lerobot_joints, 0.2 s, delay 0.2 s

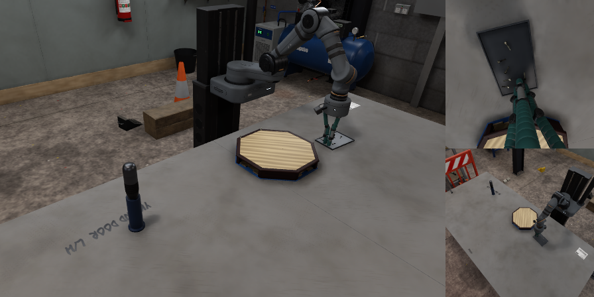R joints -25 28 34 108 -11 44 -128, 563 48 15, 0 0 -100, 91 41 0, 7. Torso joints 636. Base. Camera 1181 -1118 715, -63 58 -52, 66 75 4
{"j1.pos": -25.1, "j2.pos": 28.1, "j3.pos": 34.1, "j4.pos": 107.9, "j5.pos": -11.2, "j6.pos": 44.0, "j7.pos": -128.3, "grip.pos": 5, "t1.pos": 636.1, "forward.pos": 0.0, "left.pos": 0.0, "turn_left.pos": 0.0}

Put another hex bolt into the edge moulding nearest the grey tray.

{"j1.pos": -24.7, "j2.pos": 28.1, "j3.pos": 34.2, "j4.pos": 107.9, "j5.pos": -11.3, "j6.pos": 44.0, "j7.pos": -128.7, "grip.pos": 7, "t1.pos": 636.0, "forward.pos": 0.0, "left.pos": 0.0, "turn_left.pos": 0.0}
